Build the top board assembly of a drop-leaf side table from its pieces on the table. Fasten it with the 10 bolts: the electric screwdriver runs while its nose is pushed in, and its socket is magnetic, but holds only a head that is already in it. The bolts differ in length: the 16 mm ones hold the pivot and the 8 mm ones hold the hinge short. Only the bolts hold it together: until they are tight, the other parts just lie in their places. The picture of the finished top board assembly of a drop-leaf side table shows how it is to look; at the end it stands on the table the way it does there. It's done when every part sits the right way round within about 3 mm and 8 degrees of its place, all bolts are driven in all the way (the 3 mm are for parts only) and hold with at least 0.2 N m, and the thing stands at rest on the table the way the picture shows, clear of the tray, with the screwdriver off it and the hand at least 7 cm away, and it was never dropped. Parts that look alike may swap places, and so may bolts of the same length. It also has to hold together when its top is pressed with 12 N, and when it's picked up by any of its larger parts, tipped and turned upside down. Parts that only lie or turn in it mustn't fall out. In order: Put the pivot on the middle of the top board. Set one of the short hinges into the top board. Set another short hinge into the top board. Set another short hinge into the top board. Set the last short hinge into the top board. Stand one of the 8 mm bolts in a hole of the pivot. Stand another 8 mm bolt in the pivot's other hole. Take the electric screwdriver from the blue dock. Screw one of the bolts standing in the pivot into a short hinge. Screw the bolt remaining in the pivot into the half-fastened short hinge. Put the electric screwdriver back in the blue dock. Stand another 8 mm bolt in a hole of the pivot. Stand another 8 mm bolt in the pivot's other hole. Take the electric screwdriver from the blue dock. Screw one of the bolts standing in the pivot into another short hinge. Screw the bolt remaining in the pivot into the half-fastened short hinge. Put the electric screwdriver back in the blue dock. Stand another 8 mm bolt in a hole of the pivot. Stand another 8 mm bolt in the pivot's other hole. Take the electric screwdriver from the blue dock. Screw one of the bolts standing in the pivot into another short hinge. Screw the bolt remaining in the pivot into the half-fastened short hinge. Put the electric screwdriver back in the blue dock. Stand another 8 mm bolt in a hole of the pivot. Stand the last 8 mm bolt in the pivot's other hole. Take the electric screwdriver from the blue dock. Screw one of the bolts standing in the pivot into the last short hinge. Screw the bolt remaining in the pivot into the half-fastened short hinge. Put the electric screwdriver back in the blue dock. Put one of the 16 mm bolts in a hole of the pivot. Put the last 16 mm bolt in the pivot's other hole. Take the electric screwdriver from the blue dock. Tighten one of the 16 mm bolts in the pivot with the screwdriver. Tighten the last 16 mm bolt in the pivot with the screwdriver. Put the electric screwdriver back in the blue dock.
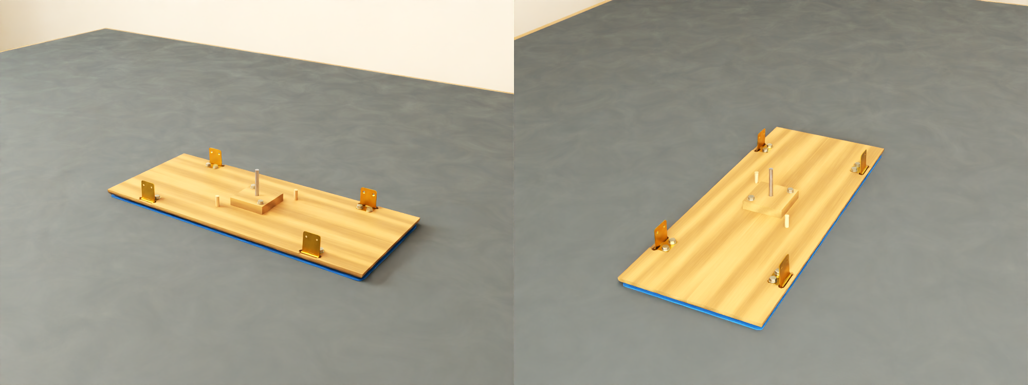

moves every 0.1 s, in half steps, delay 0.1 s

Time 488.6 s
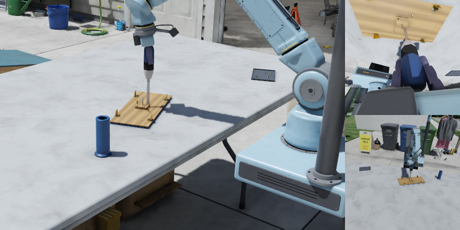C522 R486628683517598502491500600033e543545646

R500498500
hold
hold
hold
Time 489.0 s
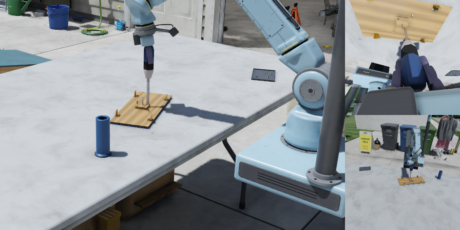C522 R486628683517598502491500600033e543545646

hold
hold
hold
R500502500
R500500500
hold
R500498500
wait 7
R500496500
R500490500
R500488500
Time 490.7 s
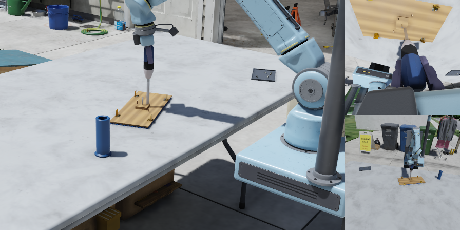C522 R486627683517598502491500600033e543545646

R501488499
R500490500
R500488500
hold
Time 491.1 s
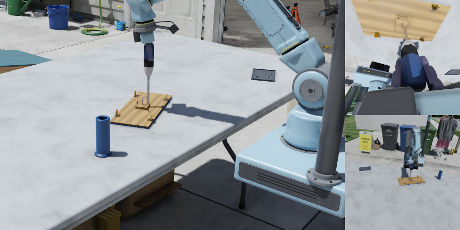C522 R486625683517598502491500600033e544544645

hold
R500498500
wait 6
R500494500
R500472503
R494450500500502500500
